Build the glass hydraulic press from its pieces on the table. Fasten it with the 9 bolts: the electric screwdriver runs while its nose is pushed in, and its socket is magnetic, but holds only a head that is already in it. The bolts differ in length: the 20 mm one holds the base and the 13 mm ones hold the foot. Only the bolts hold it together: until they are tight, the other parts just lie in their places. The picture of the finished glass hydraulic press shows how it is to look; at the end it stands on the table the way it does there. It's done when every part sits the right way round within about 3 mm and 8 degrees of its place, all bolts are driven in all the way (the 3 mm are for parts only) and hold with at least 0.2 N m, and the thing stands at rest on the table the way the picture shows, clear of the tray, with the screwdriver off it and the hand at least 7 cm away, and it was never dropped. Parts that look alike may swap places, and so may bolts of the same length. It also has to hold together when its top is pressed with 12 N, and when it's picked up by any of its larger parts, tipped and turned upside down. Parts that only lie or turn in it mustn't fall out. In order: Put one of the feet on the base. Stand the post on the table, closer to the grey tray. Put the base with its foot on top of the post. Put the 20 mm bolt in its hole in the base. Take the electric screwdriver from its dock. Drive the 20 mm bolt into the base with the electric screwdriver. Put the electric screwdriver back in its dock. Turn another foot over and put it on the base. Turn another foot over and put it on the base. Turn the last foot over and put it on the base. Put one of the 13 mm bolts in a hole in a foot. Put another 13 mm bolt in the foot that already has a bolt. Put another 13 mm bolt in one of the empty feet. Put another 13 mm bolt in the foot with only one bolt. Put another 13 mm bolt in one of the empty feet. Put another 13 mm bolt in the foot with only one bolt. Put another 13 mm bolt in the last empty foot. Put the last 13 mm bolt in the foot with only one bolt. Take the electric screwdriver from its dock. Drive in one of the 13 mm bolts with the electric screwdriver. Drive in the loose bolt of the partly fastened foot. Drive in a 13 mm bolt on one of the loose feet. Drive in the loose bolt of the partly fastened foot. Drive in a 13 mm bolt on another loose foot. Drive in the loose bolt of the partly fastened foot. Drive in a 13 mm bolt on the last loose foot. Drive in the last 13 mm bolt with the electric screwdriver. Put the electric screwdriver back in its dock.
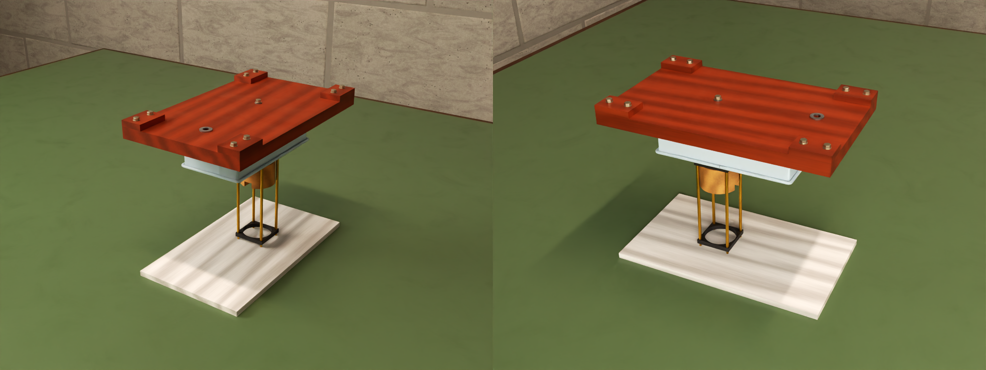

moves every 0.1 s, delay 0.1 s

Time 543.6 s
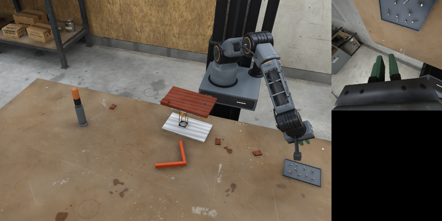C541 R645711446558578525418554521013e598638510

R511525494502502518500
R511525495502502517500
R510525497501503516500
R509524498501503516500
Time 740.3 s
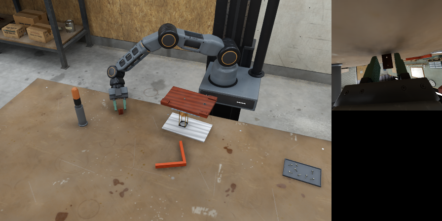C541 R448743532514569429598499519036e509658570

hold
hold
hold
hold
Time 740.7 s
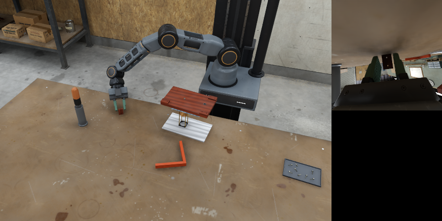C541 R448744532515569430598499520027e509659570

hold
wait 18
R500499500
R500497500
R500494500
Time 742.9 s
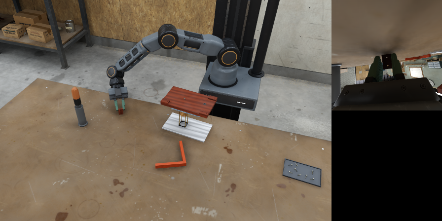C541 R448743532515569430598499520023e509659570

R500491500
R502488500501499500500
R505486499503498501500
R508484498506497503500
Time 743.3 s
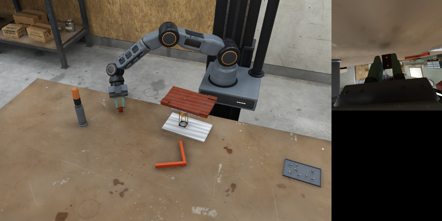C541 R448740532515570430598500520023e510656570

R511483497508496504500
R514482497510495505500
R516481497512494505500
R518480496513493506500
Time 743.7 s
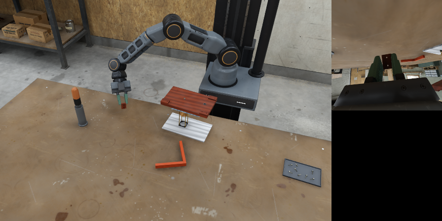C541 R453732531514579441596503527023e515645567

R520480496513493507500
R523480496514493508500
R524479496515492508500
R525478497515492508500
